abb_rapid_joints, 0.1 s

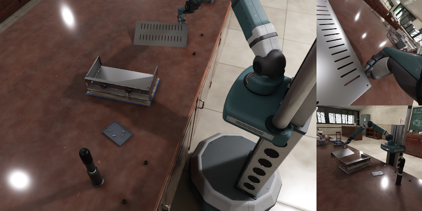R joints 35 53 79 11 0, 637 -392 36, 0 0 -100, 82 -58 1, 5, tips 15 37 125, 21 57 125, 4 57 126. Torso joints 556. Base. Camera 13 847 944, 34 -53 -78, -84 -53 -1
MoveAbsJ [35.4,53.2,78.8,10.7,-0.1], vmax, fine, tool0;
g_MoveTo 5.0;
Set_thumb [15.1,37.0,124.6];
Set_index [20.8,56.8,125.1];
Set_middle [4.1,57.1,125.5];
Set_torso [556.4];
Set_base [0.0,0.0,0.0];

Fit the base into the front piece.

MoveAbsJ [34.8,49.9,85.6,7.2,0.0], vmax, fine, tool0;
g_MoveTo 6.4;
Set_thumb [15.8,35.7,124.2];
Set_index [20.8,57.0,125.2];
Set_middle [4.1,56.9,126.2];
Set_base [0.2,0.0,0.0];
